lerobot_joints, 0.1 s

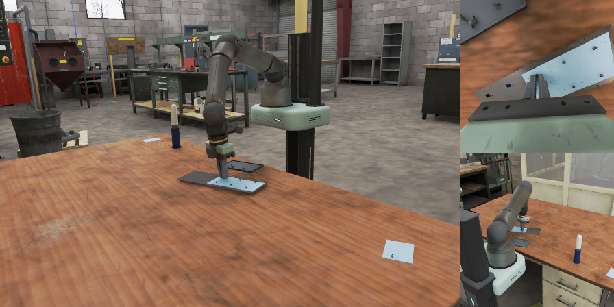R joints -13 67 25 72 -25 53 -137, 574 294 784, -13 0 -99, 1 100 0, 5. Torso joints 556. Base. Camera 1322 1353 1209, -57 -78 -26, -80 60 -3
{"j1.pos": -13.3, "j2.pos": 66.9, "j3.pos": 25.1, "j4.pos": 72.1, "j5.pos": -24.9, "j6.pos": 52.8, "j7.pos": -137.1, "grip.pos": 4, "t1.pos": 556.1, "forward.pos": 0.0, "left.pos": 0.0, "turn_left.pos": 0.0}

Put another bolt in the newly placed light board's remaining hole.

{"j1.pos": -13.3, "j2.pos": 65.9, "j3.pos": 23.0, "j4.pos": 73.8, "j5.pos": -21.0, "j6.pos": 50.0, "j7.pos": -125.6, "grip.pos": 4, "t1.pos": 555.9, "forward.pos": 0.0, "left.pos": 0.0, "turn_left.pos": 0.0}
